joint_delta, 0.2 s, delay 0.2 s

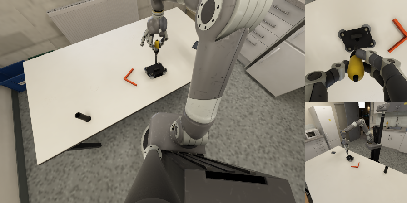R joints -4 26 20 86 -32 82 -104, 612 190 259, 1 1 -100, -26 96 0, 21, tips 0 -24 175, 30 7 177, 0 20 177, -30 95 177. Torso joints 674. Base. Head 5 68. Camera -3 162 757, 37 3 -93, 9 -100 0

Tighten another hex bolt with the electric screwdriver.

R504574485390470542455485t500517494i500490495m500483493r500500500 B500500500
